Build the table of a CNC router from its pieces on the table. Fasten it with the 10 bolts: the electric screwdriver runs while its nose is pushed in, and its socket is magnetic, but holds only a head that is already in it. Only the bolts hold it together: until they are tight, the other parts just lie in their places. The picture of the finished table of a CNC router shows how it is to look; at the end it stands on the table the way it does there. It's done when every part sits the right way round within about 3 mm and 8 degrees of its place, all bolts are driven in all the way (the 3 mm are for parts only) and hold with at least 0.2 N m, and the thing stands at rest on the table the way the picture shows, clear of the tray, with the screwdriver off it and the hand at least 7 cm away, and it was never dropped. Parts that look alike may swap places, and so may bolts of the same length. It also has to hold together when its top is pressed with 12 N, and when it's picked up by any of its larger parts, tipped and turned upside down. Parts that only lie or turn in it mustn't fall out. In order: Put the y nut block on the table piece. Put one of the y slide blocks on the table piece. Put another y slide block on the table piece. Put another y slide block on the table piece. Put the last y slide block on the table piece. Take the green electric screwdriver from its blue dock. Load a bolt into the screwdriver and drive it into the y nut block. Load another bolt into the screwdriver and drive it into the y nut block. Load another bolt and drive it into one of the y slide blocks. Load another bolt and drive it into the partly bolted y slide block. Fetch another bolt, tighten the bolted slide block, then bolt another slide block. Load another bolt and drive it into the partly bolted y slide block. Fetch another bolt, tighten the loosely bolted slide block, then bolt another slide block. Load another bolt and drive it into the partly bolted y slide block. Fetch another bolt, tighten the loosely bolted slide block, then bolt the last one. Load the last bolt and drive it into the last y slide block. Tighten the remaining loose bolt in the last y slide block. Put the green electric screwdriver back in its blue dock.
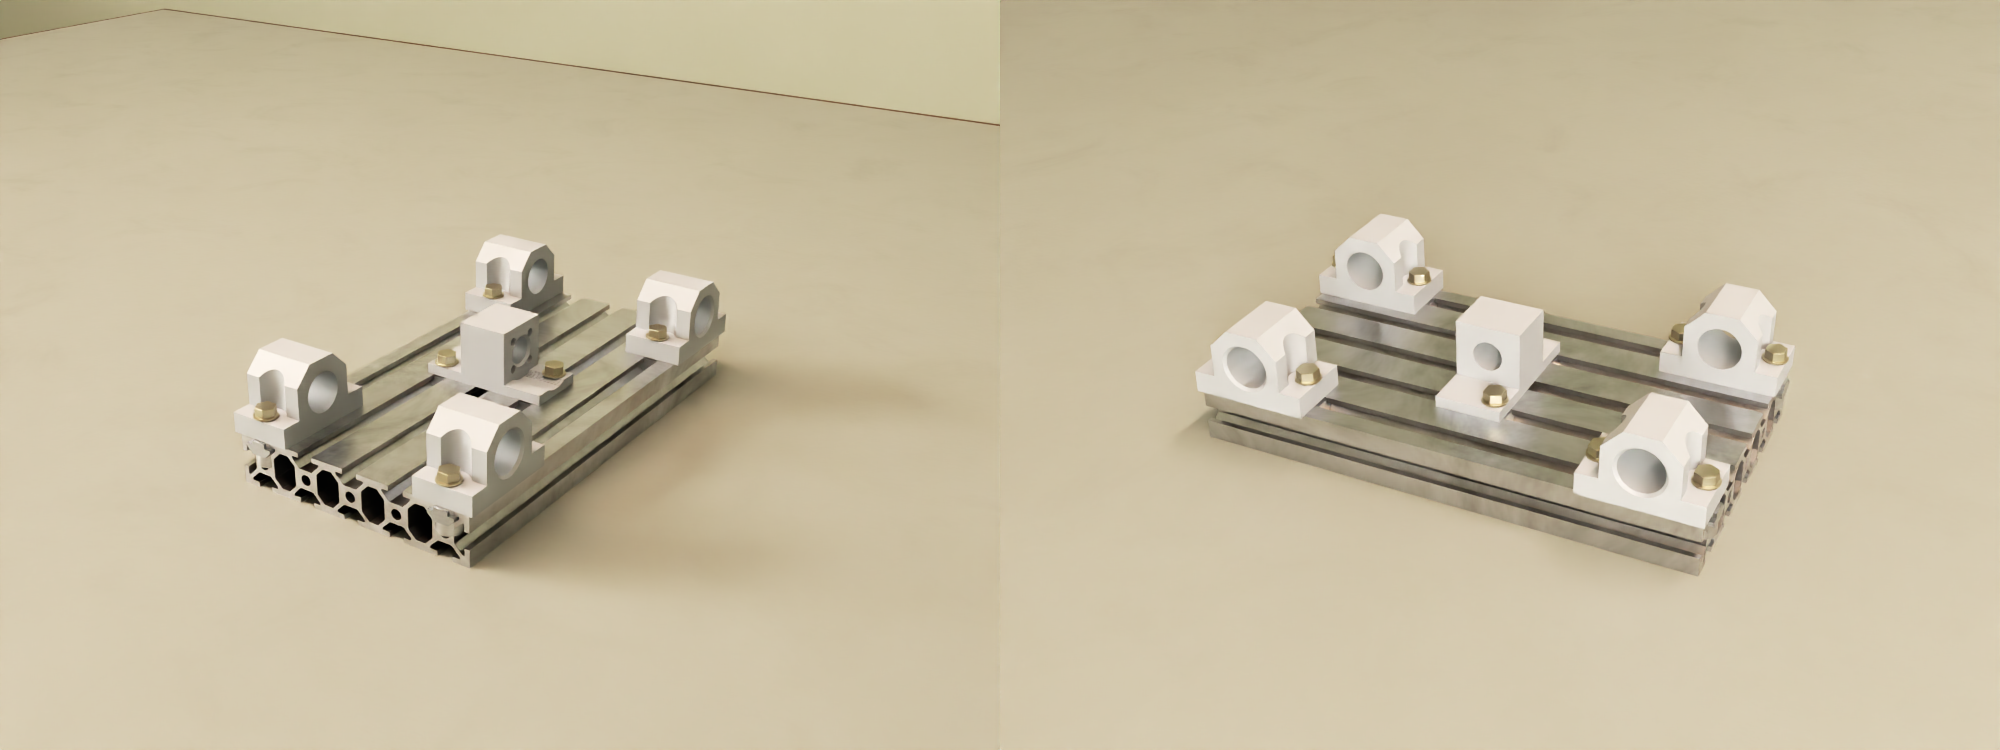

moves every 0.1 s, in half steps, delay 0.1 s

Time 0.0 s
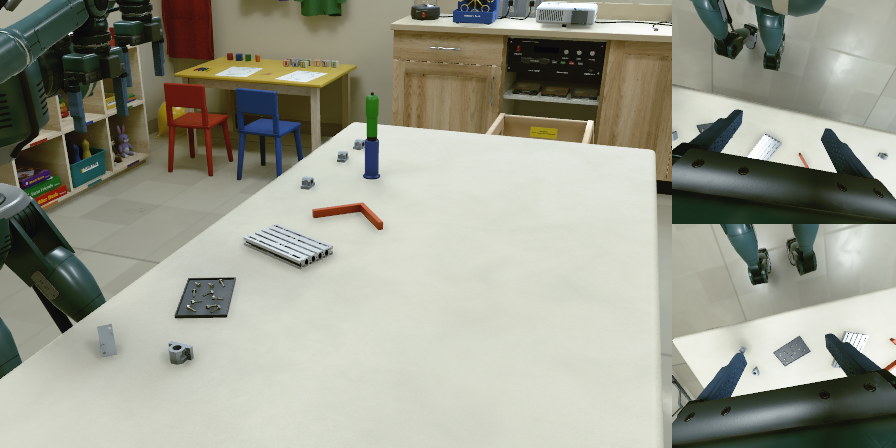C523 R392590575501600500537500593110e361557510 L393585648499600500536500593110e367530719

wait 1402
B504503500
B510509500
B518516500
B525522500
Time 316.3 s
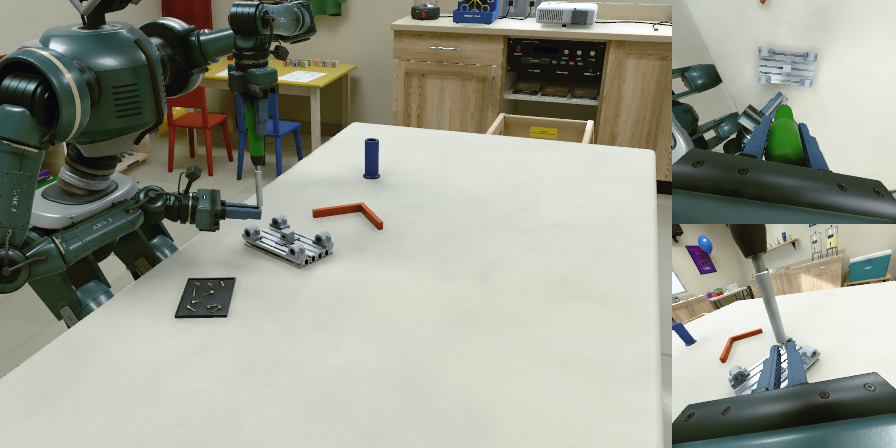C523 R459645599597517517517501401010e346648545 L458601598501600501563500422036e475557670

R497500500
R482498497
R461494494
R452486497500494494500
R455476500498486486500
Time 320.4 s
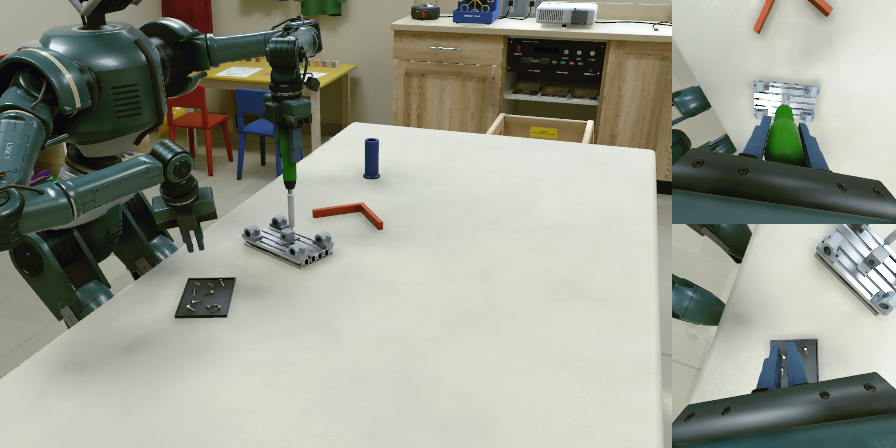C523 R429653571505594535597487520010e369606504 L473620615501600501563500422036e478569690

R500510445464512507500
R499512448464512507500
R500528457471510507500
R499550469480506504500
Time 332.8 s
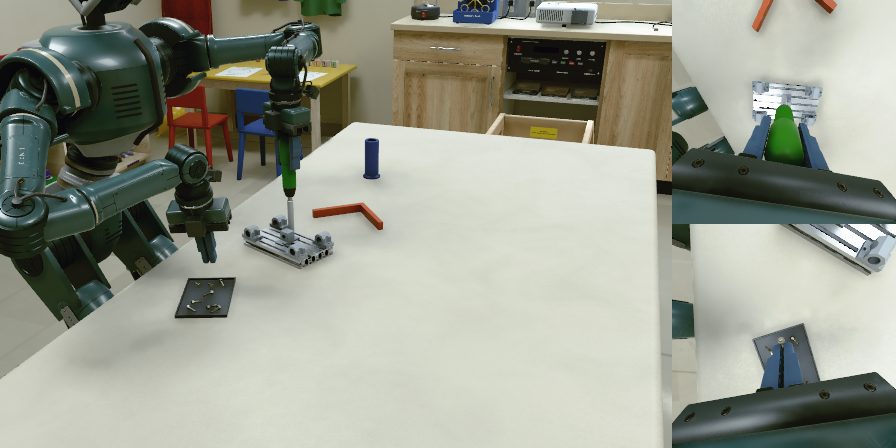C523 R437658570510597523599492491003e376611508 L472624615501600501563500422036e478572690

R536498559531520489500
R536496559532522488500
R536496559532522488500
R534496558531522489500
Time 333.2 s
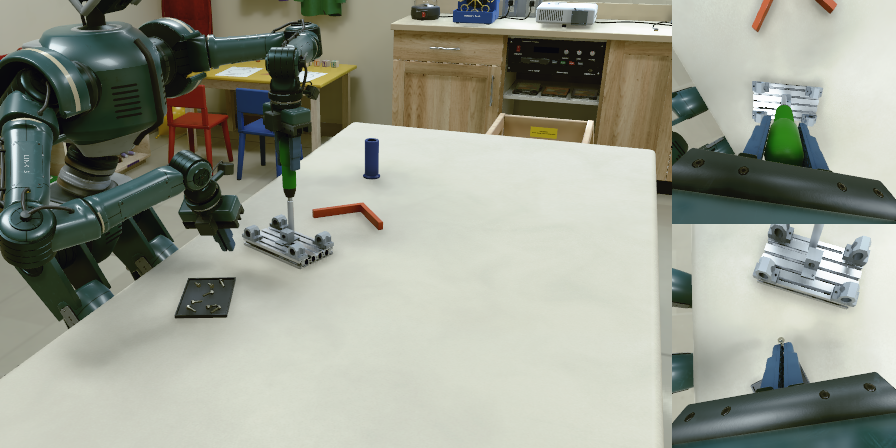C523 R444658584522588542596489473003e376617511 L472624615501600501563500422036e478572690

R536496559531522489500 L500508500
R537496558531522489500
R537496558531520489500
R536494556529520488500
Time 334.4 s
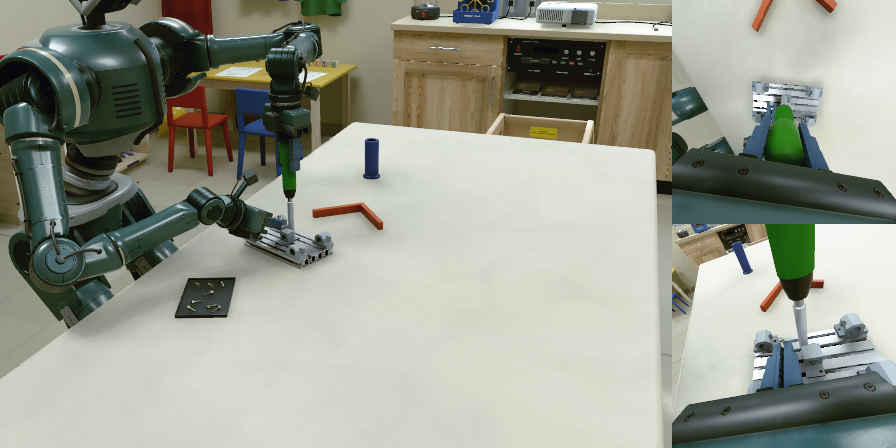C523 R466662619558548566575500434003e376642535 L472625615501600501563500422036e478572690

R503518500
R500512500
R500510500
L500508500
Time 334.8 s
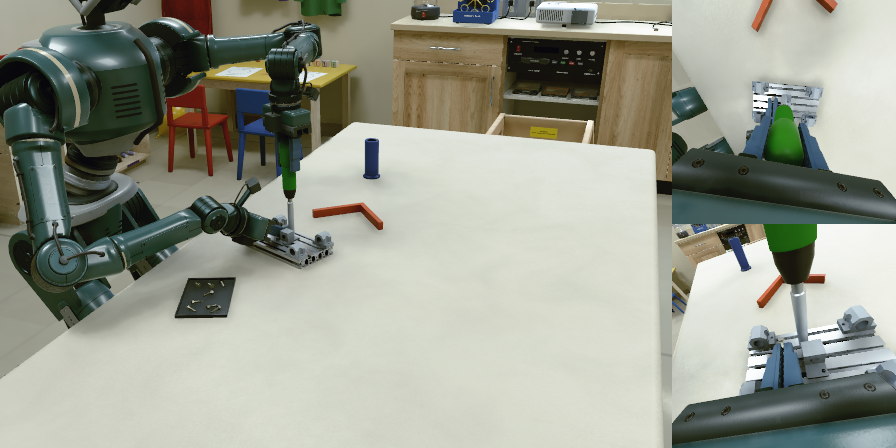C523 R467665620559547566575500434003e376642536 L472625615501600501563500422036e478572690

hold
hold
hold
L500508500
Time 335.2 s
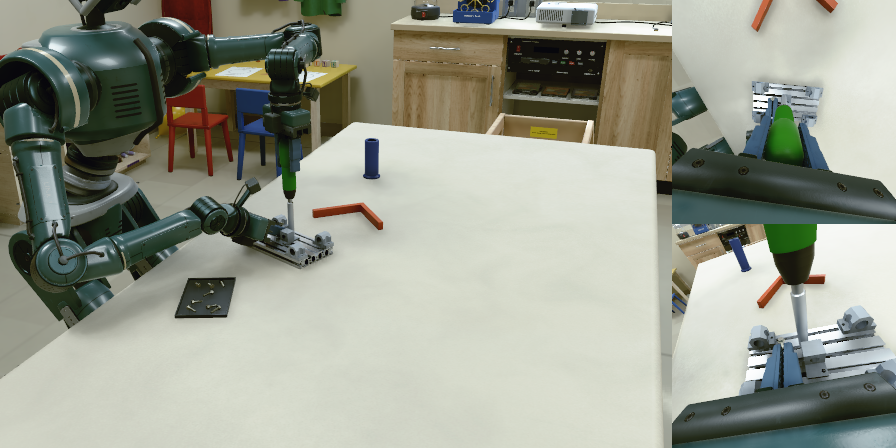C523 R467665620559547566575500434003e376642536 L472625615501600501563500422036e479572690

hold
hold
hold
hold
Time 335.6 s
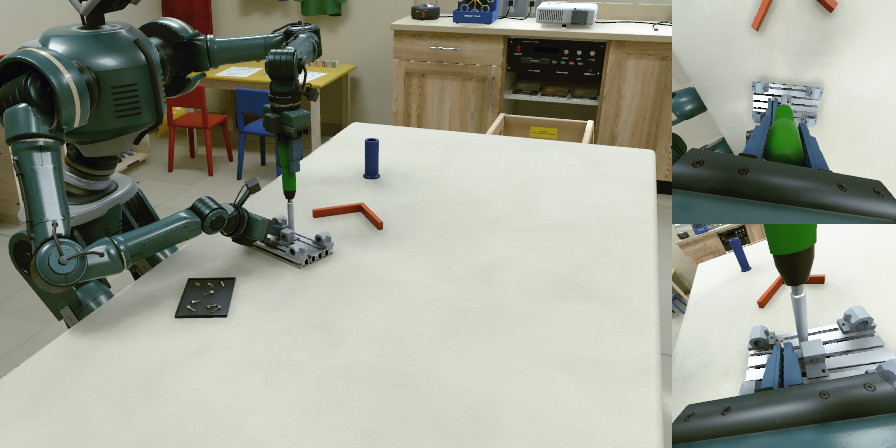C523 R467665620559547566575500434003e376642536 L472626615501600501563500422036e479572690

hold
L500508500
hold
hold
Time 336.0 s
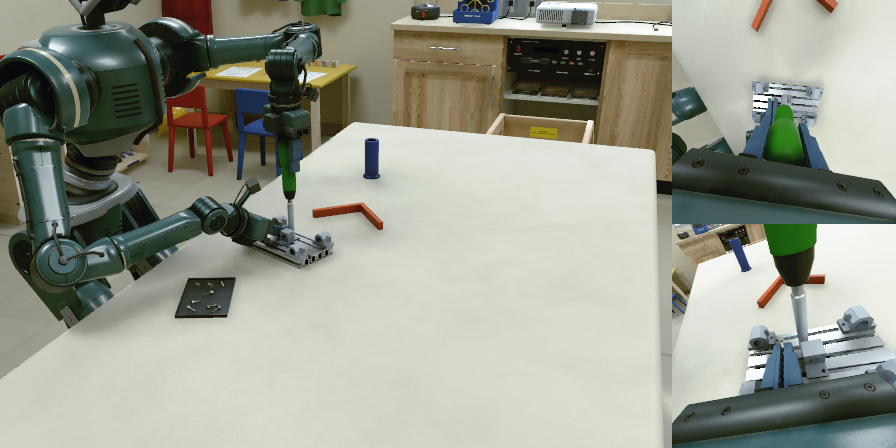C523 R467665620559547566575500434003e376642536 L472626615501600501563500422036e479572690

hold
hold
hold
L500508500
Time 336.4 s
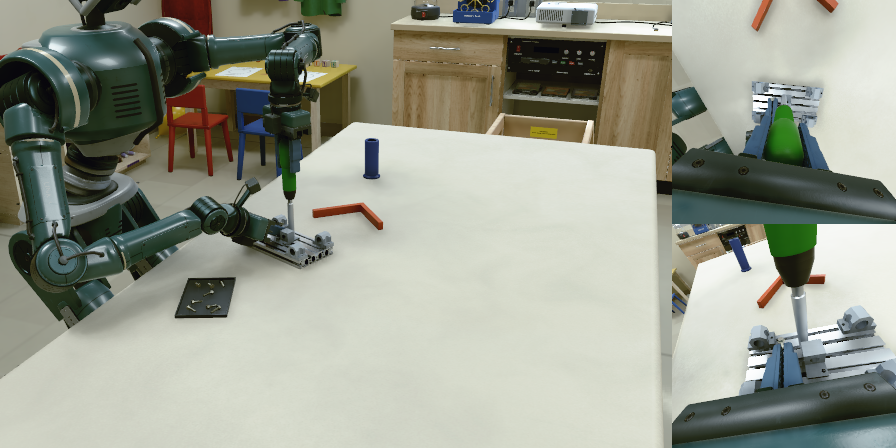C523 R467665620559547566575500434003e376642536 L472626615501600501564500423036e479572690

hold
hold
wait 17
L500504500
L500496500
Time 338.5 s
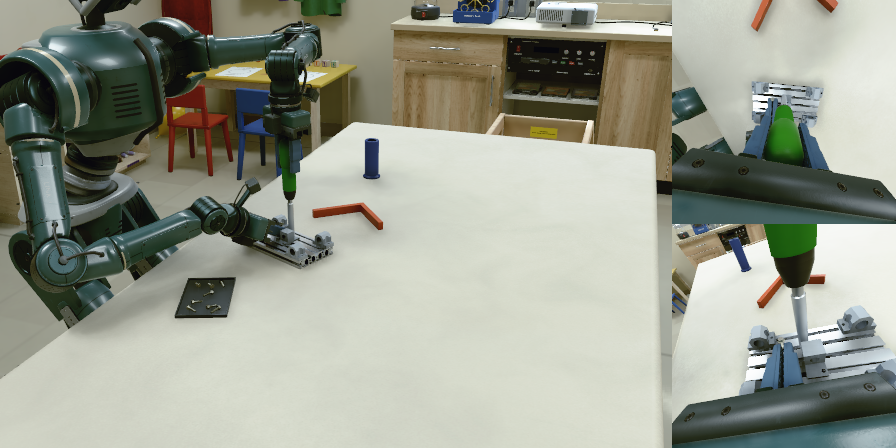C523 R467665620559547566575500434003e376642536 L472626615501600501563500422036e479572690

L500486500
L500480500
L500466500
L500454500
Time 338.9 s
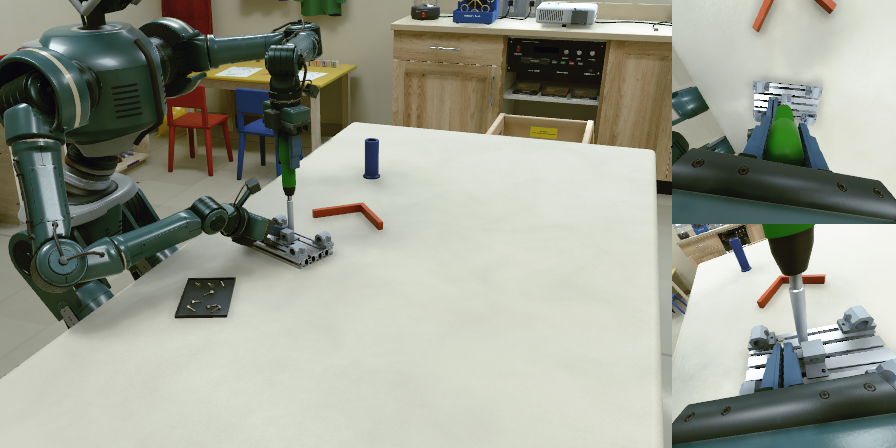C523 R467665620559547566575500434003e376642536 L472623615501600501563500422036e478571690

R500504500 L497440500e496466498
R499486498 L490420498
R496468495502498499500 L478412493
R488458486511496491500 L457432484
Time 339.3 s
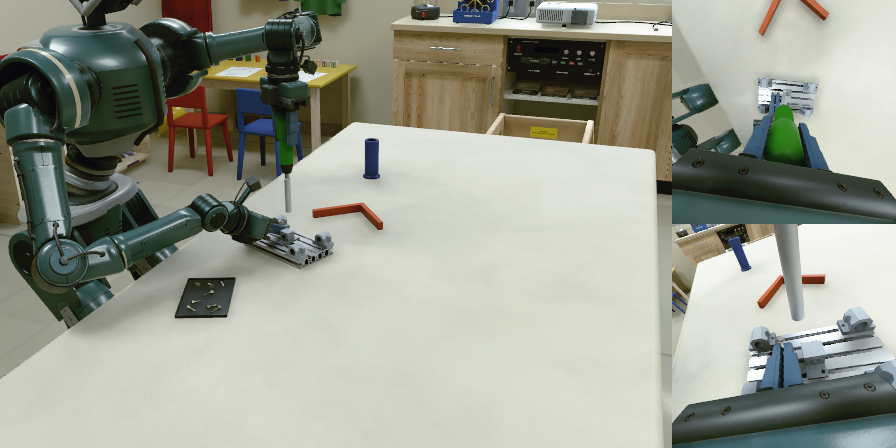C523 R466663620558547566575500434003e376643536 L471608615500600500563500422036e478565689

R480462477521492484500 L446460484
R475466474525490480500 L454480487
R478472472524492482500e498436428 L469492492
R486478475518494484500e502446445 L483498496
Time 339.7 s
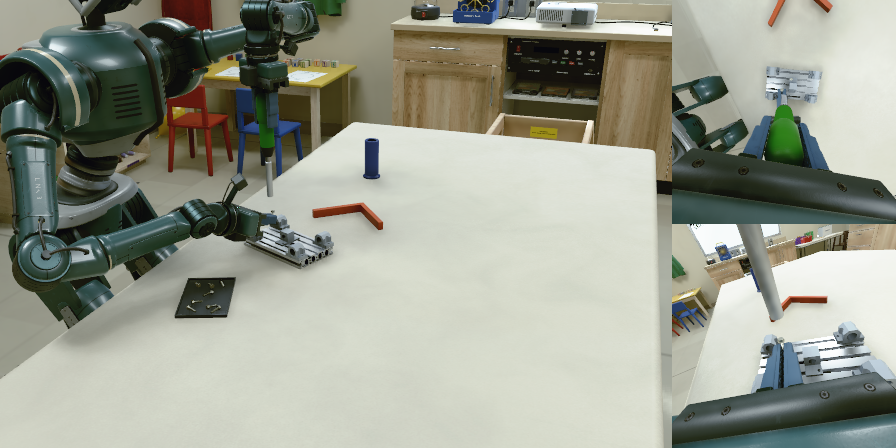C523 R462655615558530575579501439003e373637527 L461600612501600501563500422036e477559684

R491484481514496488500
R496484495511498491500e481510506
R502484509506498495500
R508488512
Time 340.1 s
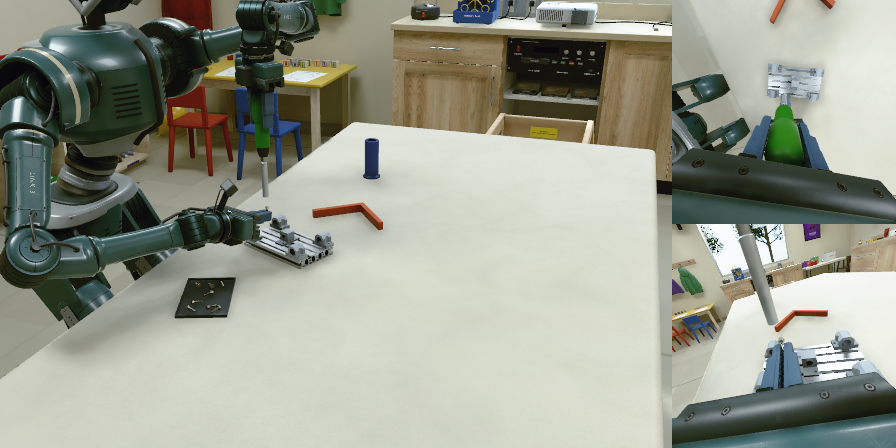C523 R461651612559518579580500440003e371631520 L460600611501600501563500422036e477559683

R505494509
hold
L500498500
hold
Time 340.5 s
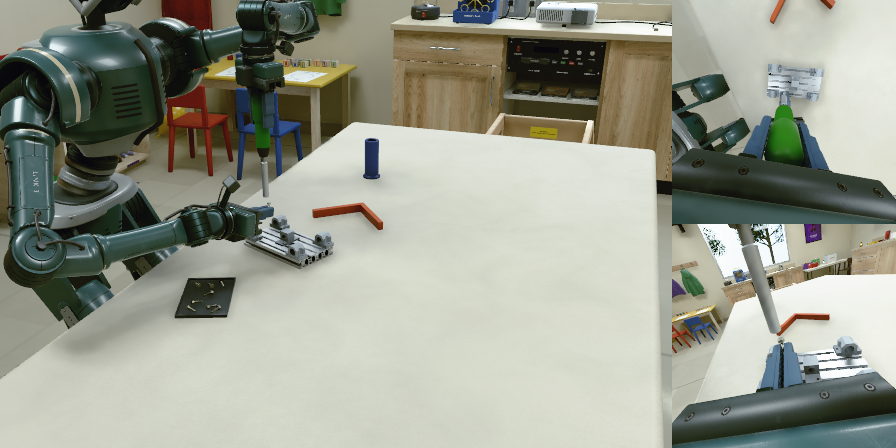C523 R462650614558518579581500441003e373631521 L460601611501600501563500422036e477559683

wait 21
R499500498500496500500
R497496497500490500500
R496494495500484500500
R495492497500482500500
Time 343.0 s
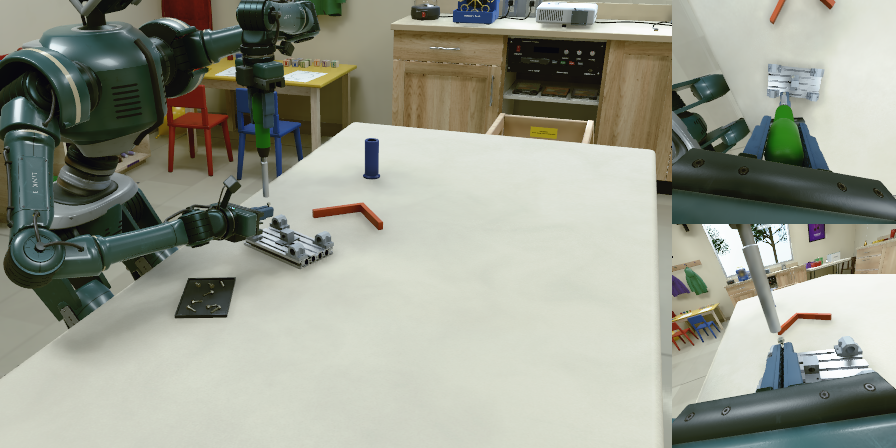C523 R462650613555518581583500444003e372632521 L460601611501600501563500422036e477559684

R496492498502486499500
R497490500
R499490498500498500500
R499490498
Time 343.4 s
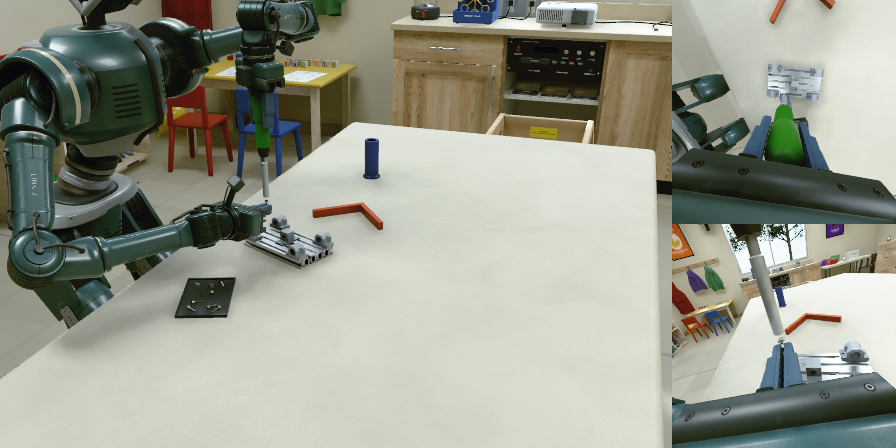C523 R461648613547517586588500452003e372633523 L460601611501600501563500422036e477559684

R500490500
R500488500
R500492500500506500500
R500496500500518500500
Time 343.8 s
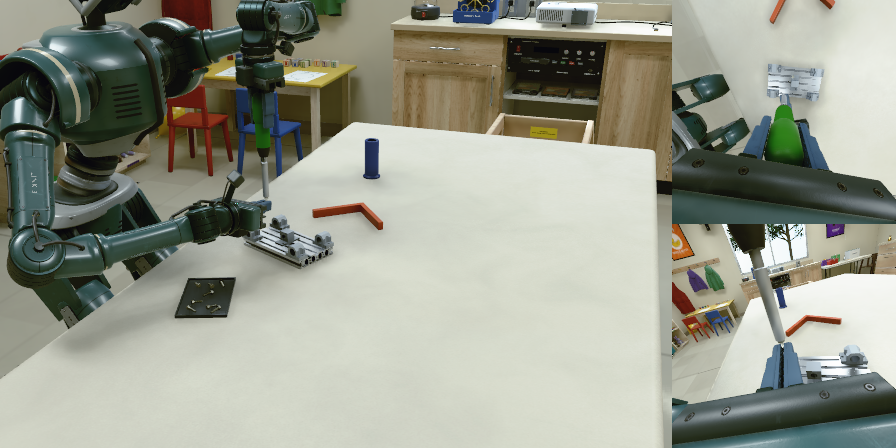C523 R460646613547518586588500452003e373631521 L460600611501600500563500422036e477559684

R502498499500524500500
R500496500502520499500e504476480
R497498503503514500500e487508503
R498498501501514502500
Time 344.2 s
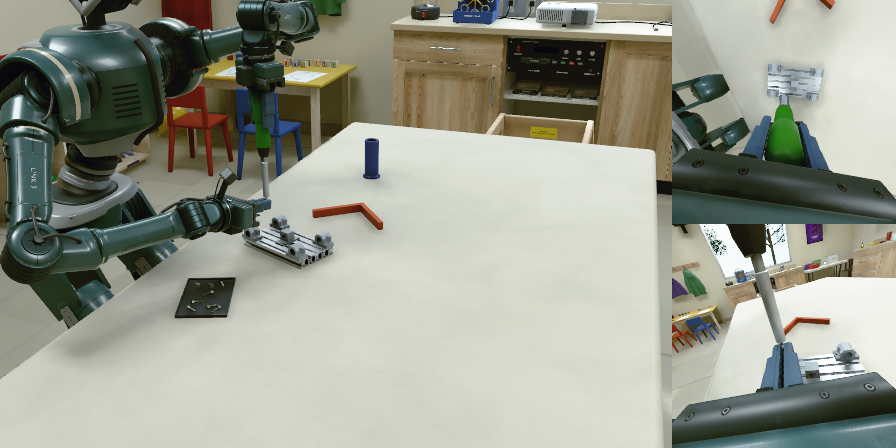C523 R461645613559517579580500440003e373627517 L460601611501600500563500422036e477559684

hold
hold
R502500499
hold
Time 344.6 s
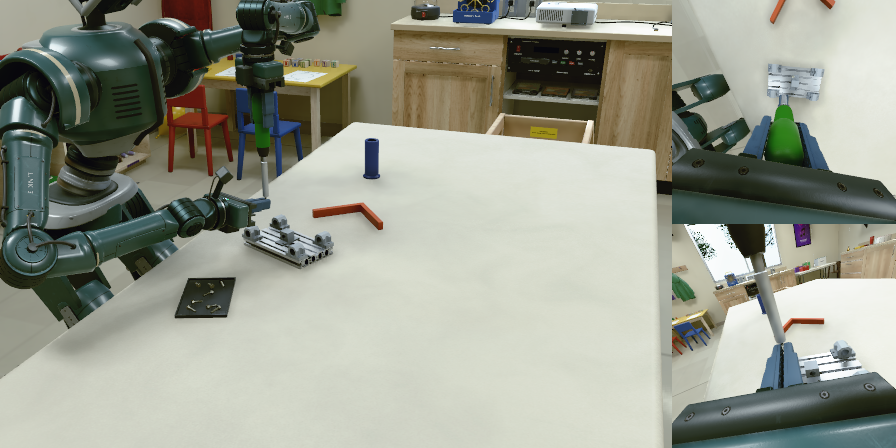C523 R461645613564518575576501435003e370631520 L460600611501600501563500422036e477559683

hold
hold
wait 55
R500500500500500500514
R500500500500500500509
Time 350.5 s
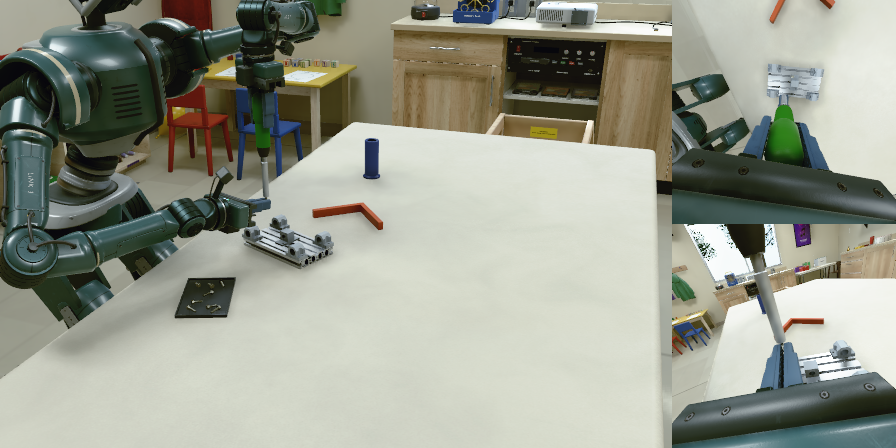C523 R461645613563518575576501435003e370631520 L460600611501600500563500422036e477559684

hold
hold
R493500492
R479496476
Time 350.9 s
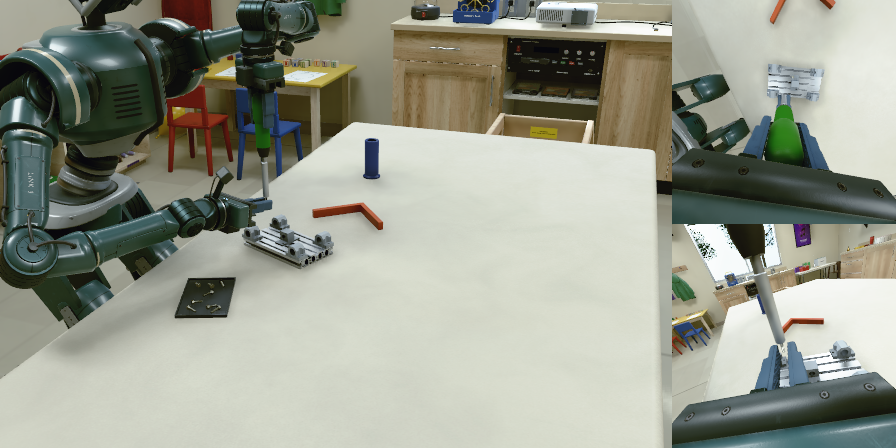C523 R461645613563518575576501435012e370631520 L460601611501600501563500422036e477559683

R467494459497502503500
R464496449492504509500
R467502449486504517500 L506504495e499496498
R476508454481504524500 L518516487
